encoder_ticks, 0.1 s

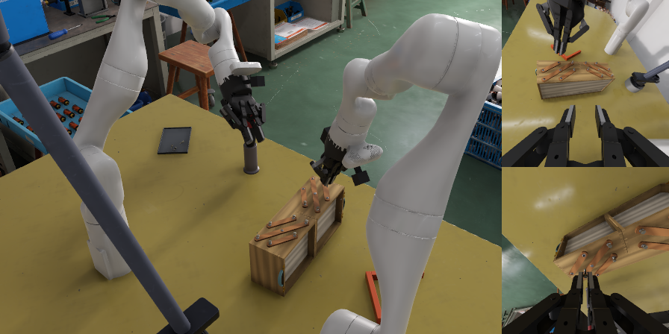R joints 9 29 -33 98 5 41 30, 461 -1 197, 9 32 -94, -94 34 3, 6. L joints 2 35 22 96 -47 96 -54, 432 210 243, -31 -72 -61, -94 14 32, 30. Camera -348 -544 945, 57 56 -60, 68 -73 -4
2151,2382,1674,3168,2110,2511,2387,6,2068,2450,2297,3138,1519,3136,1430,30

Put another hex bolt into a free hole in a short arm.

2152,2388,1677,3170,2113,2504,2388,3,2055,2460,2332,3085,1567,3168,1352,30
